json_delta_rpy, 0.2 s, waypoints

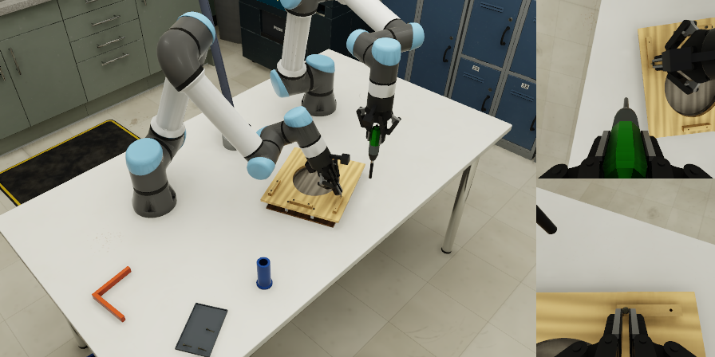R 520 -11 97, 45 20 -87, 38 -93 -2, 6. L 578 89 283, 1 -1 -100, -97 -25 -1, 30. Camera 1286 -1002 1202, -56 51 -65, 69 72 -3

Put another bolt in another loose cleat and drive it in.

{"right": {"position": {"x": 0.2, "y": -1.1, "z": -3.2}, "rotation": {"roll": -0.1, "pitch": 0.1, "yaw": 0.0}, "grip": 0.06}, "left": {"position": {"x": -0.5, "y": 0.1, "z": 0.9}, "rotation": {"roll": 0.1, "pitch": 0.2, "yaw": 0.1}, "grip": 0.22}}
